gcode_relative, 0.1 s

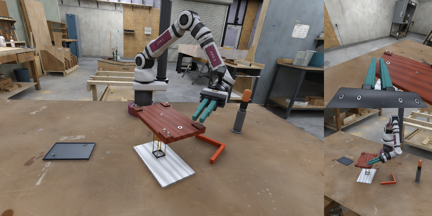R 493 132 204, 72 -64 -28, -67 -74 -2, 10. Camera 910 -54 407, -91 16 -38, 15 99 7

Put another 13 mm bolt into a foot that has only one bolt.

G91 G1 X-1.5 Y-19.3 Z2.5 A1.9 B1.6 C-3.0 S10.0
